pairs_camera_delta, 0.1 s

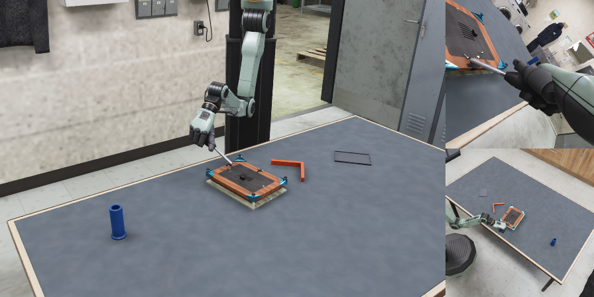R -101 8 1704, -30 90 32, -25 25 -94, 0, tips 81 114 94, 28 39 88, 7 36 72, -16 35 61. Base. Camera 836, 1 -90 -44

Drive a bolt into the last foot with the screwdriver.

position x=+5 y=+2 z=+0 rotation rx=-0.1 ry=+0.0 rz=-0.2 thumb thumb_x=-2 thumb_y=+0 thumb_z=+1 index index_x=+0 index_y=+1 index_z=-8 middle middle_x=+0 middle_y=+5 middle_z=-3 ring ring_x=+0 ring_y=+4 ring_z=-3 | base forward=+0 left=+0 turn_left=+0.0
